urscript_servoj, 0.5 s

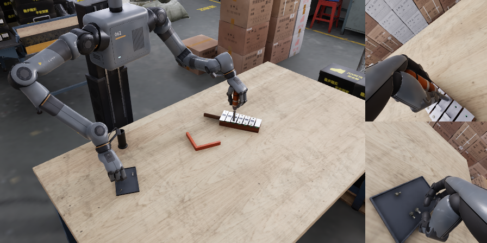R joints 1 85 -55 113 3 -35 95, 430 -392 24, -3 0 -100, 98 -22 -3, 3, tips 17 33 107, 25 60 109, 6 44 75, -13 40 67. L joints 12 30 -16 108 17 -76 27, 585 260 149, -2 1 -100, -100 -1 2, 18, tips 28 -28 123, 25 -66 124, 6 -60 123, -14 -43 56. Torso joints 703. Base. Camera 1245 -892 991, -53 60 -59, 75 66 -1
servoj([0.0168, 1.4860, -0.9516, 1.9758, 0.0495, -0.6123, 1.6558]) # right
rq_move(248) # right
set_thumb([0.017, 0.033, 0.107]) # right
set_index([0.025, 0.060, 0.109]) # right
set_middle([0.006, 0.044, 0.075]) # right
set_ring([-0.013, 0.040, 0.067]) # right
servoj([0.2050, 0.5150, -0.2710, 1.8884, 0.2975, -1.3331, 0.4633]) # left
rq_move(206) # left
set_thumb([0.028, -0.028, 0.123]) # left
set_index([0.025, -0.066, 0.124]) # left
set_middle([0.006, -0.060, 0.123]) # left
set_ring([-0.014, -0.043, 0.056]) # left
set_torso([0.703])
set_base([0.000, 0.000, 0.0000])

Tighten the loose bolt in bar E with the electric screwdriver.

servoj([0.0216, 1.4848, -0.9538, 1.9770, 0.0548, -0.6166, 1.6512]) # right
set_thumb([0.018, 0.033, 0.108]) # right
set_ring([-0.013, 0.040, 0.066]) # right
servoj([0.1972, 0.5149, -0.2724, 1.8781, 0.3071, -1.3156, 0.4523]) # left
rq_move(238) # left
set_thumb([0.019, -0.059, 0.111]) # left
set_index([0.024, -0.049, 0.119]) # left
set_middle([0.006, -0.049, 0.117]) # left
set_ring([-0.013, -0.042, 0.056]) # left
set_base([0.000, 0.000, -0.0004])
